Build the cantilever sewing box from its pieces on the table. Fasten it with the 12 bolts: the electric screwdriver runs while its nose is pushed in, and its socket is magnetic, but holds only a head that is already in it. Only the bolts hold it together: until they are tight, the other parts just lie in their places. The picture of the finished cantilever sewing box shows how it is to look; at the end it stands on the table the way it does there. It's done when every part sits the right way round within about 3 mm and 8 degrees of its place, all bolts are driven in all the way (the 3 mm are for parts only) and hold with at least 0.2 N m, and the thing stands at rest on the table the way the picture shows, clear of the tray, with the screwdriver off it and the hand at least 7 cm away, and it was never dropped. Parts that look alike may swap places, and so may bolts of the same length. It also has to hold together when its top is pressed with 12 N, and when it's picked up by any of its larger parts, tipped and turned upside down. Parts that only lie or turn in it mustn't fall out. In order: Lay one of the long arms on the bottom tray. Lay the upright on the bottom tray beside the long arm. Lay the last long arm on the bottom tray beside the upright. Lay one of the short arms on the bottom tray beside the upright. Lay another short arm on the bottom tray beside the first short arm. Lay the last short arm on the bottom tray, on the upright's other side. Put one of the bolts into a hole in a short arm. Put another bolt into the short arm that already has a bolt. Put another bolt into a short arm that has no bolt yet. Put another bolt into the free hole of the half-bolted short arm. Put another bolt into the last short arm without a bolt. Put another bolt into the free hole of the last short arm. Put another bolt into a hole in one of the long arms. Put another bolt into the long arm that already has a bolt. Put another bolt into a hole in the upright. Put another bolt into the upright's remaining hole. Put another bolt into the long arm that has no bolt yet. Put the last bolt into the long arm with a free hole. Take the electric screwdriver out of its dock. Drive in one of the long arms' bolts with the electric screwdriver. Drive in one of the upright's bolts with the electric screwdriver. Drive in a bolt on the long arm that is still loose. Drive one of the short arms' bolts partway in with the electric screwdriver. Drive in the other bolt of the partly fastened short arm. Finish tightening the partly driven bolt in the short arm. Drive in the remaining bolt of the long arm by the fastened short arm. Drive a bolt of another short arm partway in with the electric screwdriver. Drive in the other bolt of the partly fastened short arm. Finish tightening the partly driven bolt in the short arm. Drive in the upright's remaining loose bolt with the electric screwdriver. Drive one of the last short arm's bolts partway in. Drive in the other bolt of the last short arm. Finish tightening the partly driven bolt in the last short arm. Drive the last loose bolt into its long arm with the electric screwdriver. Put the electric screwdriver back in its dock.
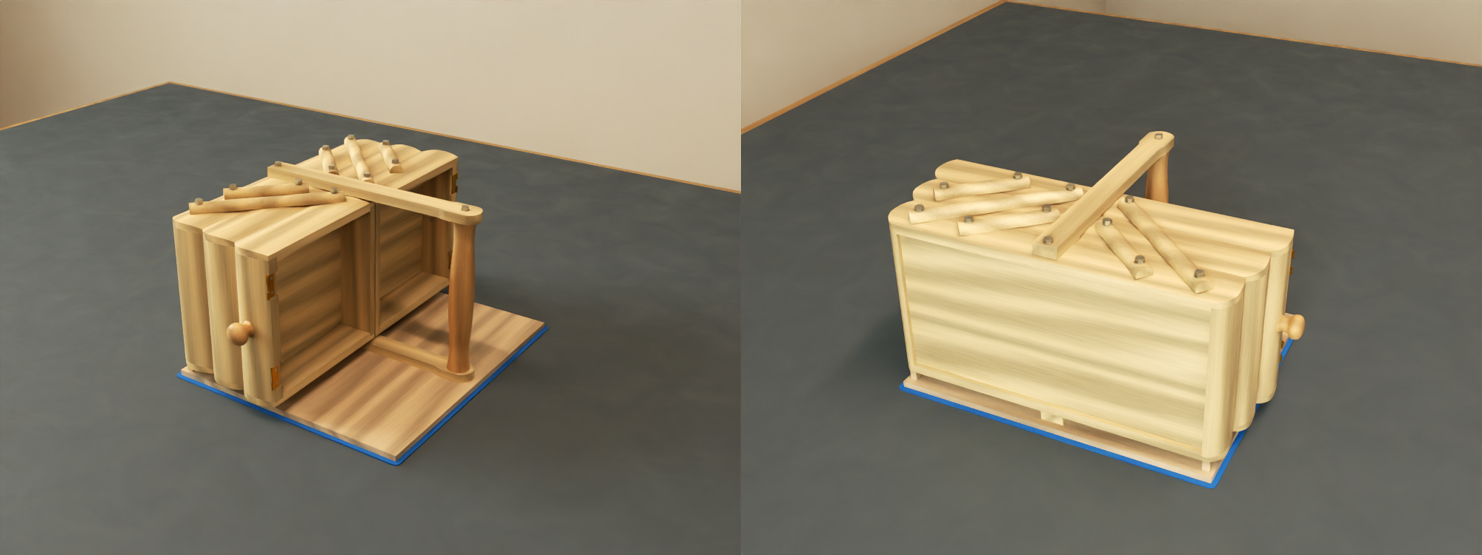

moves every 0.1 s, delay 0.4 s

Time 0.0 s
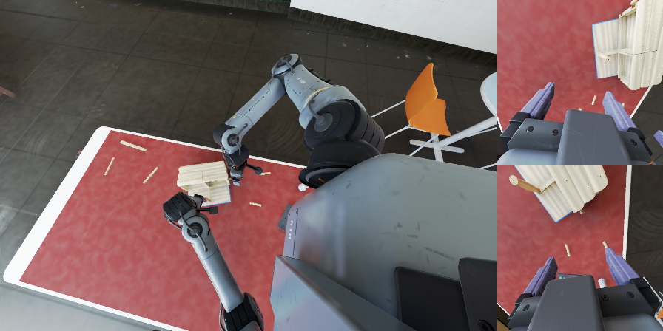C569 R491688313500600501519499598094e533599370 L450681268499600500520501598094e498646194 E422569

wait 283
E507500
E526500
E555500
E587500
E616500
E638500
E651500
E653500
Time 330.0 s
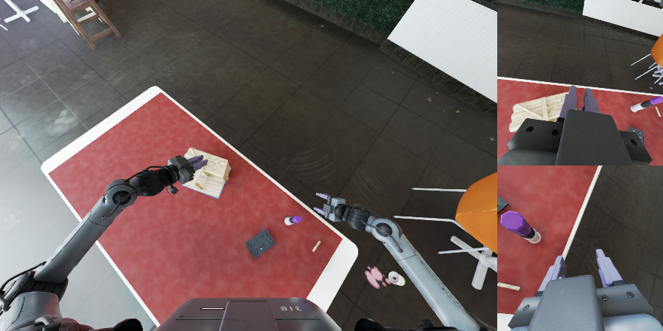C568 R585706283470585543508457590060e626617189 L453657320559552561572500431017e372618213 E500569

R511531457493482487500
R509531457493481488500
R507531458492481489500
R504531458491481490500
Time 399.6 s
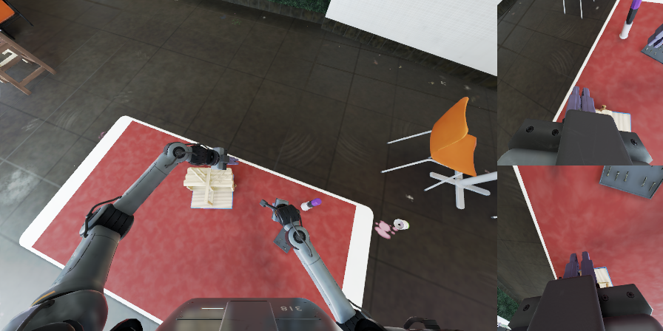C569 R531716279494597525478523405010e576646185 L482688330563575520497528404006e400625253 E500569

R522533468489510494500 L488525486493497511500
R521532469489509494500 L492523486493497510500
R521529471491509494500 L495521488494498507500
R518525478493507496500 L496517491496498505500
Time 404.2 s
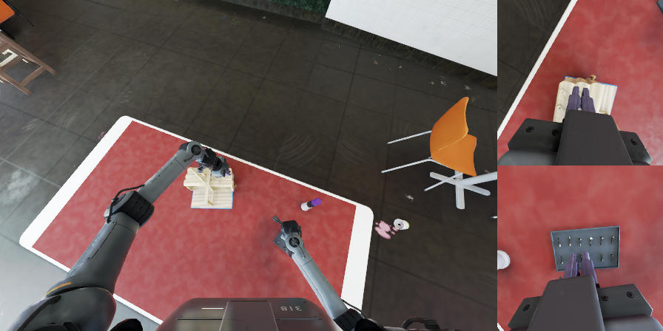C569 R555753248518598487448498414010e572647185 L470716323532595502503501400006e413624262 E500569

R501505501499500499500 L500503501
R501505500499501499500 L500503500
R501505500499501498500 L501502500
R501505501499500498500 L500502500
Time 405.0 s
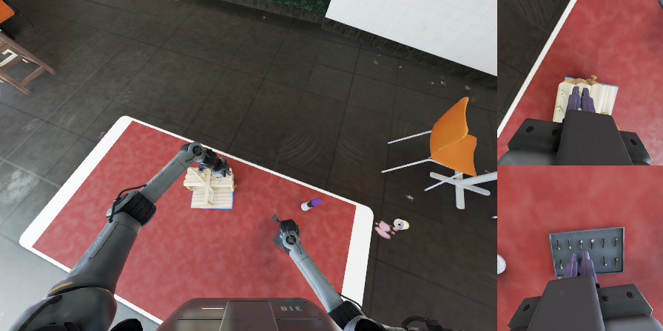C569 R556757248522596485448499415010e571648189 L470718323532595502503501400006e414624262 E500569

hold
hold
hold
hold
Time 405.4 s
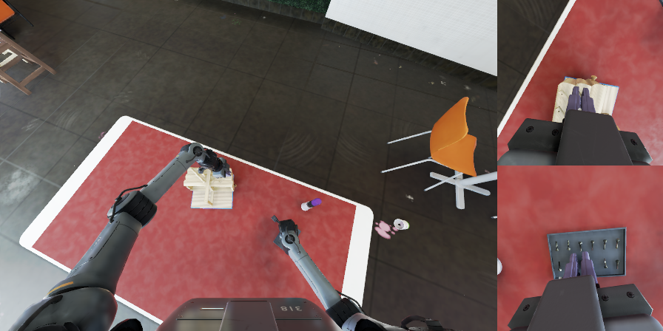C569 R556759247522596485448499415010e570648191 L470719323532595502503501400006e415625262 E500569

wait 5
L500502500
L500503500
L500504500
L499504500
hold
hold
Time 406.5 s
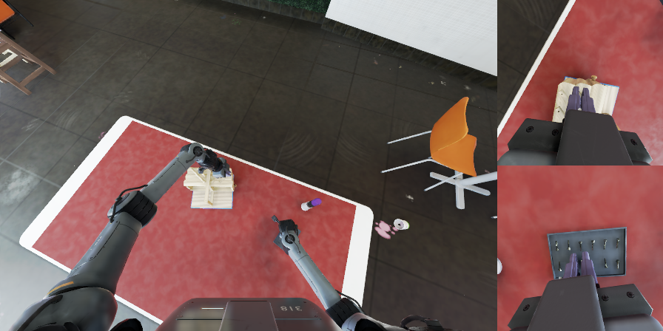C569 R556759248522596485448499415010e570648191 L470720323532595502503501400006e415625262 E500569

hold
hold
hold
hold
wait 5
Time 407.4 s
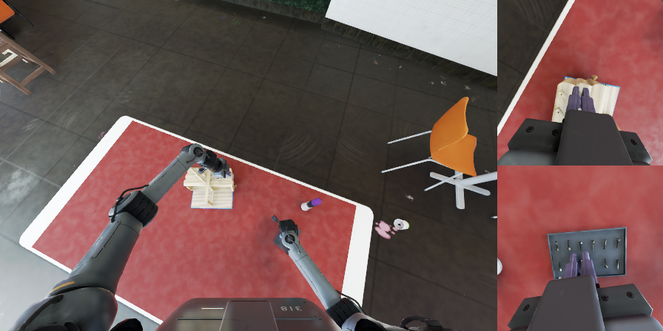C569 R556759248522596485448499415010e570648191 L470721323532595502503501400006e415625262 E500569

L500501500
R500501500 L500502499
R500502500 L500503499
R500502500 L500503499
R500502500 L500502500
R500502499 L500502499
L500502499
R499501499 L500503499
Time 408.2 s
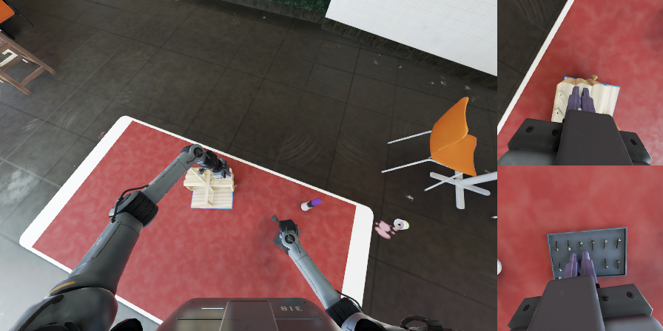C569 R556759248522596485448499415010e570648191 L470722323532595502503501400006e416625262 E500569

R500501500 L500503500
R500501501 L500503500
R500501500 L500504499
hold
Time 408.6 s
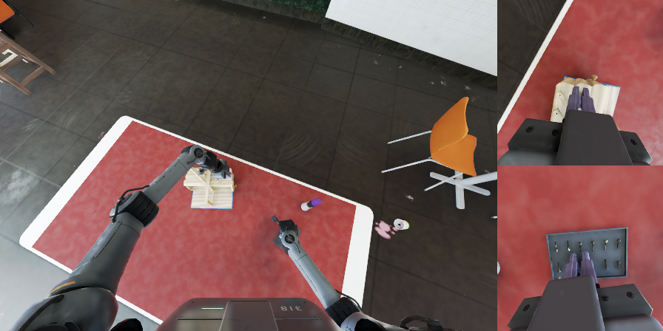C569 R556760247522596485448499415010e570649191 L470722322532595502503501400006e416625262 E500569

hold
hold
hold
hold
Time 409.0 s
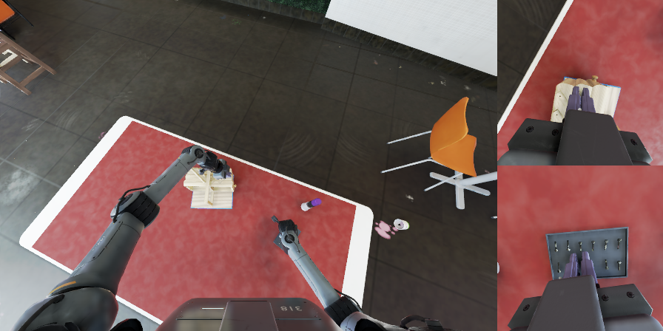C568 R556761248522596485448499415010e569649191 L470723323532595502503501400006e416625262 E500569

hold
Re470501497
hold
hold
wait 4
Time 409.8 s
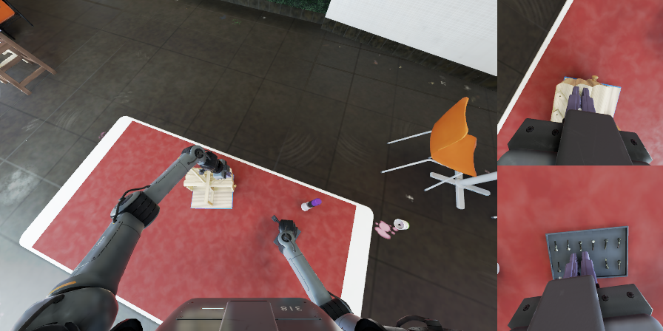C568 R556761247522596485448498415010e562649190 L470723323532595502503501400006e416626262 E500569

hold
hold
R501500499500500500496 L499503498500500500514
L499503498500500500507
hold
R499501500500500500497
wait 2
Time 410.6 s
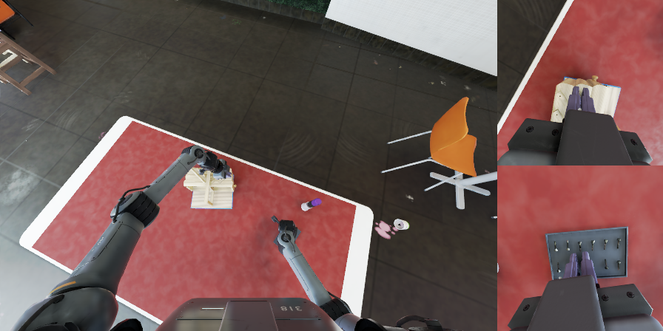C568 R556761247522596485448499415010e562649190 L470723323532595502503502400006e416626262 E500569

hold
hold
hold
hold
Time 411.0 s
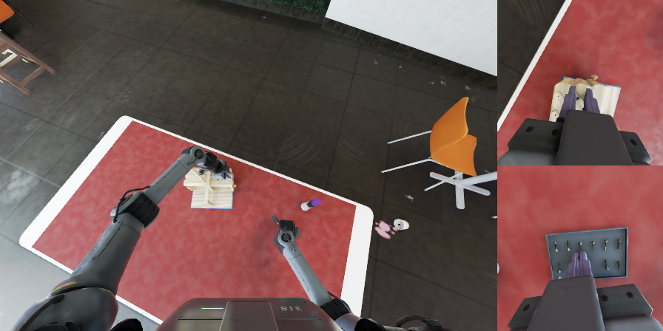C569 R556760247522596485448499415002e562649190 L470724322532595502503501400013e416626261 E500569

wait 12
R500498500 L500499500
R500492500501499500500 L500495500
R498483503505498502500 L501490501502499498500
R493474510510495505500 L504484500506499495500
R486466517515492507500 L506479497510499493500
R479462526520490509500e508488467 L510474497515499489500
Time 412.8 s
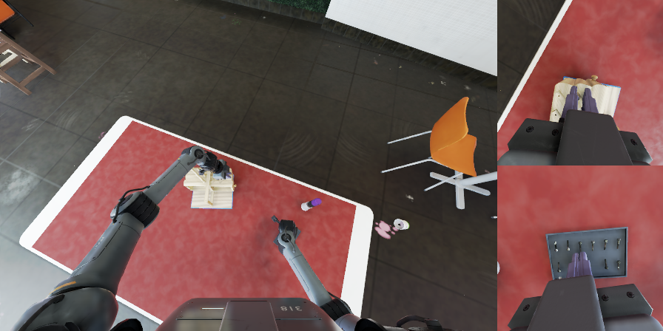C569 R556760248522596485448499415002e562649190 L470723322532595502503501400013e416626261 E500569

R475461533522489509500 L512472497518498486500
R475462537521489509500 L513470493520499485500
R474463538519489508500 L512467491520499484500e471506455
R474463537517489507500 L512465490518500484500
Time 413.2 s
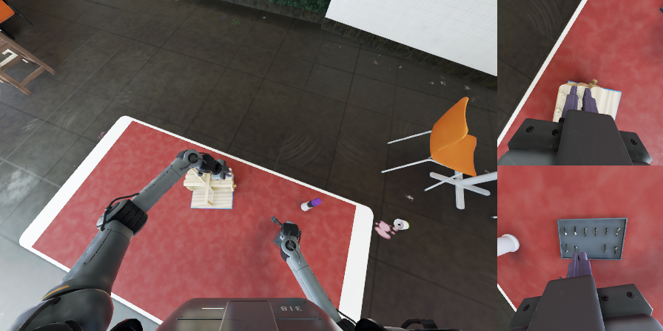C569 R551747253514599504455510411002e565646180 L472715322539591513505513401013e408627256 E500569

R475463534516490506500e506499498 L513464490516501486500
R475462533515491506500 L512462489514502487500
R475462531514491505500 L511462487512503488500
R475462530512491505500 L511464486510504489500
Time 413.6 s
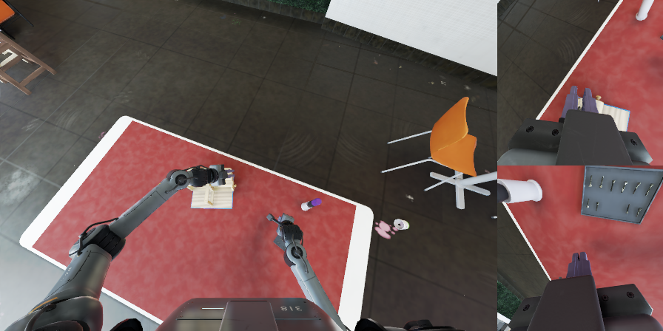C569 R540730268498594534468531411002e567642171 L477701319557573538512539409013e393630238 E500569

R477463530511491504500e504504511 L512466486507507491500
R478463529509491503500 L514467485505510491500
R476463528507491503500 L514468485503513492500
R475463528506491503500 L513473487501514493500
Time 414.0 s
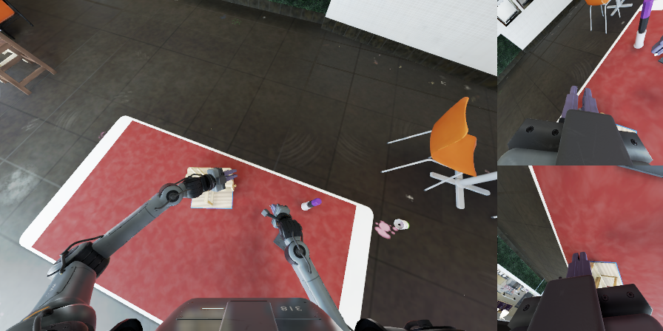C569 R528713282484584552477548415002e569642171 L483685314570553548517553417013e386629226 E500569

R475463529505491503500e496510525 L511478492500512495500
R476464527502490502500 L511486495500510496500
R476464525500489502500 L511494498500507497500
R477466524499490501500 L510501501
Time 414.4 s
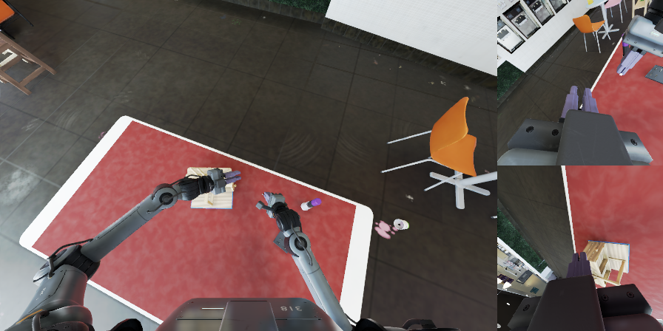C569 R518696294473576559485557419002e569644177 L489671307582541539511557419013e382626224 E500569

R480471520498491500500 L508505503500501500500
R487480515498493500500 L505505503
R492489510498496500500 L503503503
R496496504499498500500
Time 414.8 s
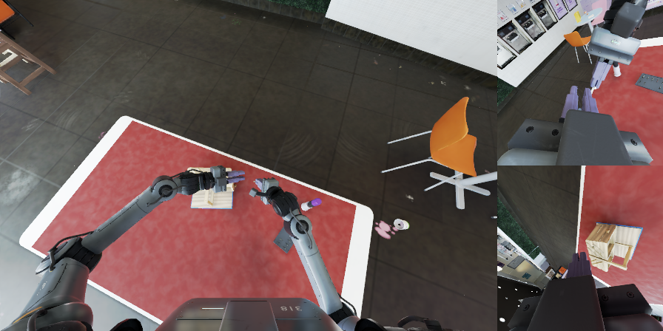C569 R507680305462573556496559420002e564648189 L494665305589536529503557418013e382625229 E500569

hold
R500500500
hold
hold
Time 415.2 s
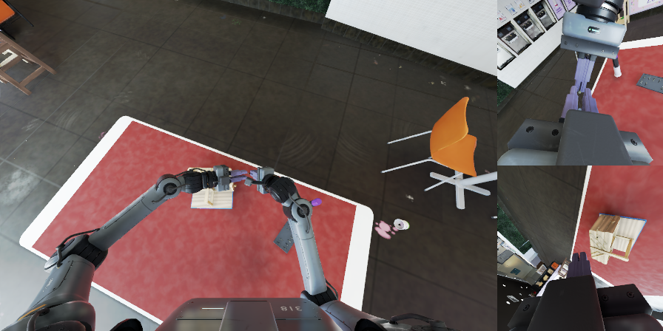C569 R501672311457575551503557418002e553650199 L496667307589536528503557418013e385627231 E500569

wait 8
L501500500
L503501500
L506502501
L508503502
L509504503
L507503502
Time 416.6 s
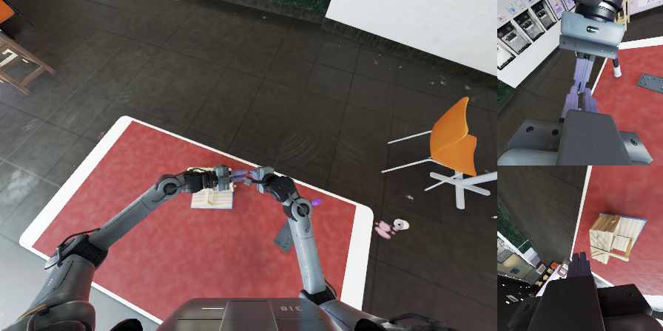C569 R501672311457575551503557418002e552650200 L496667307589536528503557418013e385627231 E500569

L503502501
R500500500
hold
hold
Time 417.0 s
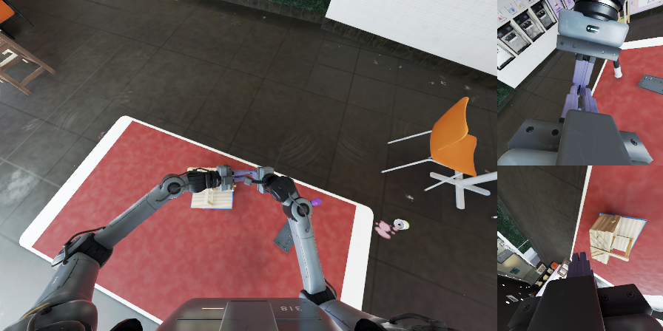C569 R501672311457575551503557418002e552650200 L499668307589536528503557418013e387628232 E500569

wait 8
L501499501
hold
L501499501
hold
hold
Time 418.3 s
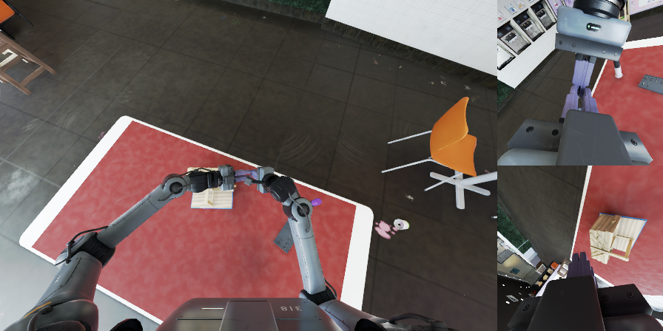C569 R501672311457575551503557418002e552650200 L500669308589536528503557418013e388629232 E500569

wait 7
L500500500500500500487
hold
hold
hold
hold
hold
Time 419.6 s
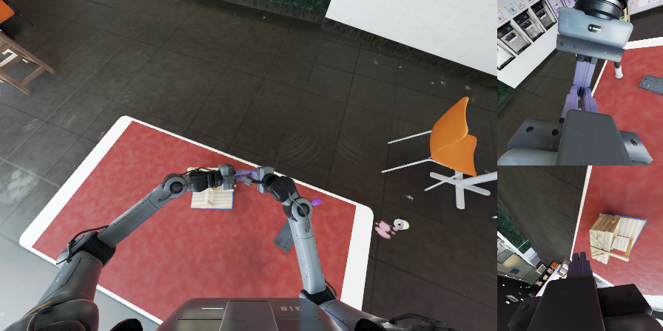C569 R501672311457575551503557418002e552650200 L500669308589536528503557418013e388629233 E500569

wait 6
R500500500500500500515
R500500500500500500508
hold
hold
hold
hold
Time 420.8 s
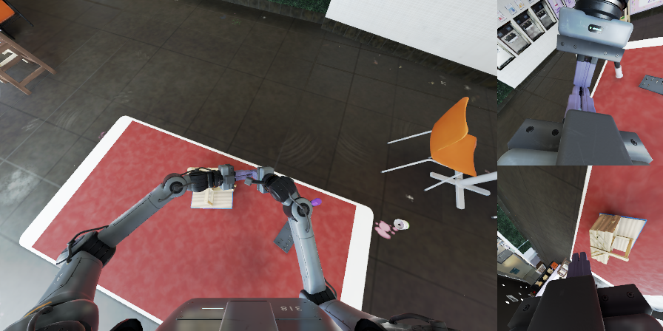C569 R501672311457575551504557418002e552650200 L500669308589536528503557418006e388629233 E500569

hold
hold
hold
hold
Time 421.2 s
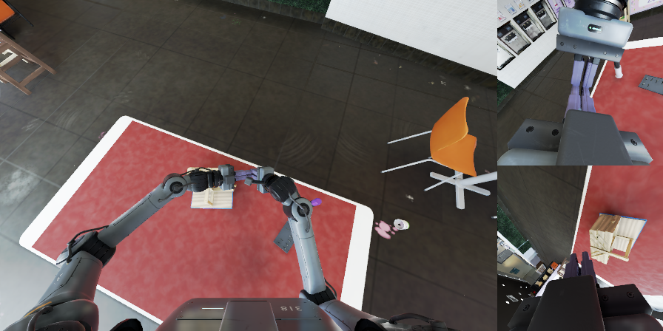C569 R501672311457575551504557418010e552650200 L500669308589536528503557418006e388629233 E500569

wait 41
R501501501
R506506502500501500500 L498498499
R511513503501502501500e512500497 L495497498
R518523502504505501500 L492499498498498501500
R525531500506508501500 L489503499496496503500
R528536493507510502500 L486508500494495504500
R528538487506511502500 L483512502493493505500
R529538481503511501500 L482518503491491507500
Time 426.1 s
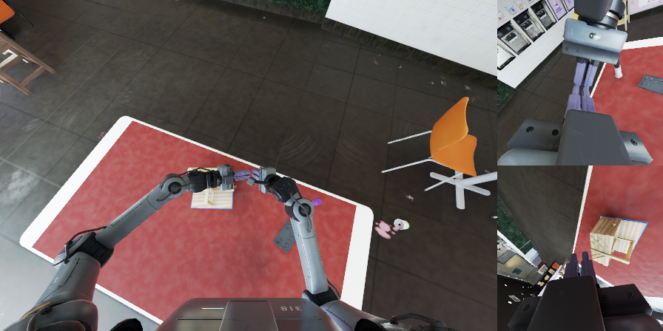C569 R505676312458574553501558419010e554650199 L499668307589537528503557418006e388628232 E500569

R530537477500510501500 L481522504489490509500
R530537474498508501500 L481524505488489509500
R529535471495507501500 L481524506488489509500
R525534465493507500500 L481524506488489509500
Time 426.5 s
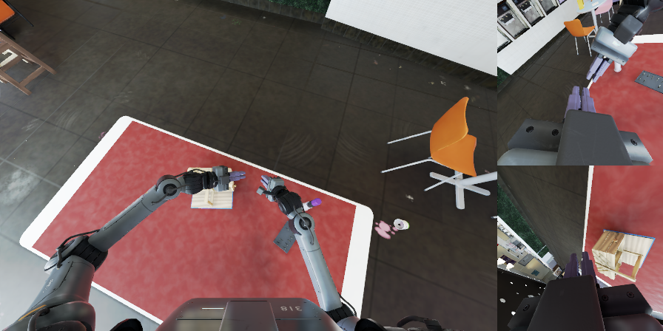C569 R517692309465568564488565425010e564648189 L492672308583545532507549413006e385627230 E500569

R522533462491507499500 L480523508488489509500
R520533459488507499500e502492481 L478524507488489509500
R520531460486508498500 L478524507488489509500
R519532459484508497500 L479524506488489509500
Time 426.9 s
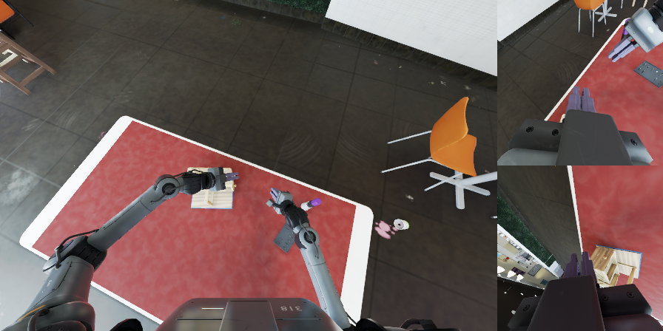C569 R530708297472571565478561424010e566645178 L484683310571561535517534407006e384627230 E500569

R516533458483509496500 L480525505488489509500
R513532456481510494500e493496493 L479525503488489509500
R509530453479510493500 L480525502488489509500
R506529451477510491500 L482523503489490508500
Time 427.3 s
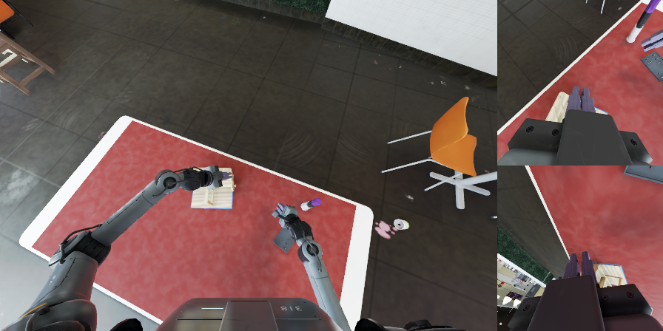C569 R539722280481583553470546417010e567641169 L474693313556576533530519406006e386627233 E500569

R505527451476511489500e498506511 L484521503491491507500
R506526454475511488500 L487520503492493506500
R508525459477510488500 L492518503494495504500
R505521472483507491500 L495514502497497503500
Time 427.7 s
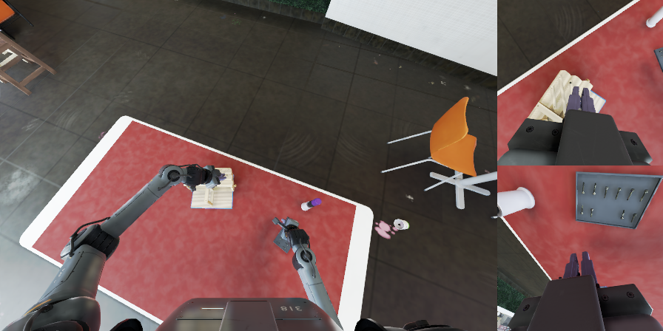C569 R545737260495596528460524411010e563639166 L465705314541588526543507410006e390628238 E500569

R503517483489504494500 L497509500498498502500
R501512493 L499505500
R500507499 L500503500
hold
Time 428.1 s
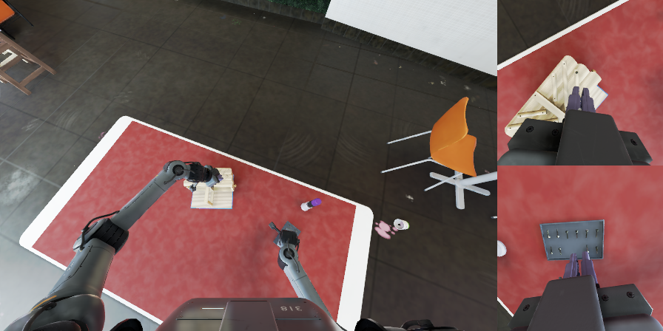C569 R548748241514599494449502414010e563643173 L460713315532593520552501414006e395629242 E500569

hold
hold
hold
hold
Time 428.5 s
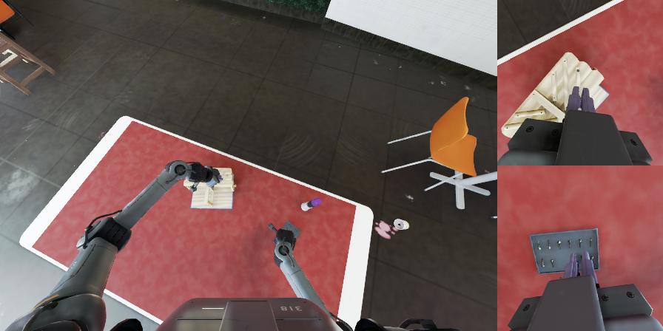C569 R549753238517598487447498415010e561645178 L459715315530593519553500415006e397630243 E500569

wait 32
R500501500
R500503500 L500502500
R500504500 L501503499
R500505500500501500500 L501504499
R500505500 L500504499
R500506500 L500504500
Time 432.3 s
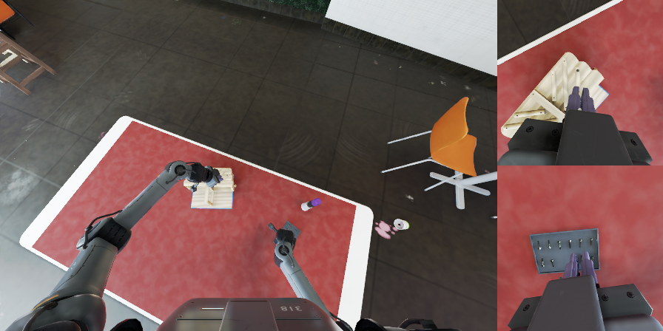C569 R549753238517598488447498415010e561645178 L460715315530593519553500415006e397630243 E500569

R500506500 L500503500
R500506500500501500500e501502504 L500503500
R500506500 L500503499
R500505500 L500503499
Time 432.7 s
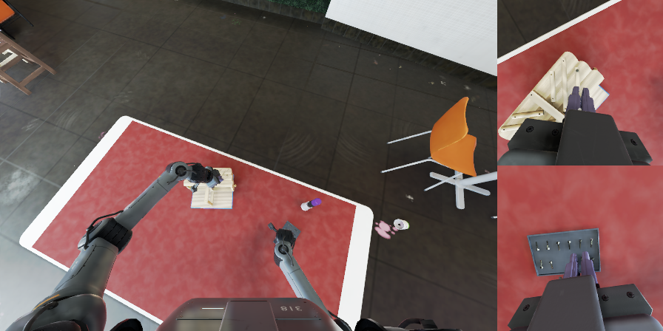C569 R549755238517598487447498415010e560646179 L460717315530593519553500415006e397630242 E500569

R499504500 L500503500
R499503500
hold
hold
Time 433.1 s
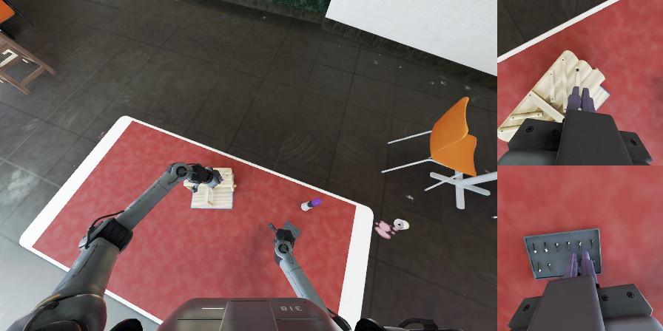C569 R549758238517598487446498416010e559646180 L460718314530593519553500415006e398631242 E500569

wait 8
L500502501
L500505501
hold
hold
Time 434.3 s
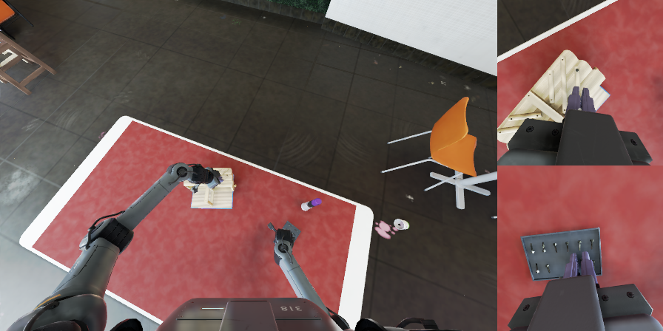C569 R549759238517598487446498416010e559646181 L460719314530593519553500415006e398631242 E500569

L500501500
hold
hold
hold
